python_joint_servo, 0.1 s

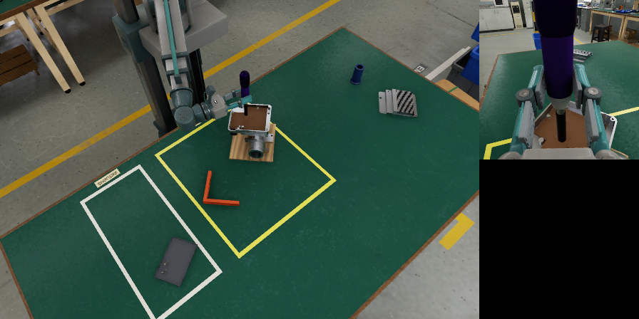R joints 28 77 42 42 90 -103 77, 577 -26 250, 25 97 5, 97 -25 1, 29. Torso joints 635. Base. Camera 1283 -552 1185, -45 31 -84, 62 78 -5
arm.servo_j([0.483, 1.336, 0.042, 0.042, 1.571, -1.805, 1.337])
arm.gripper.move(0.029)
torso.move(0.635)
base.move(0.000, 0.000, 0.000)

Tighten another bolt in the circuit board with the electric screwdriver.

arm.servo_j([0.548, 1.344, 0.056, 0.056, 1.561, -1.869, 1.345])
arm.gripper.move(0.000)
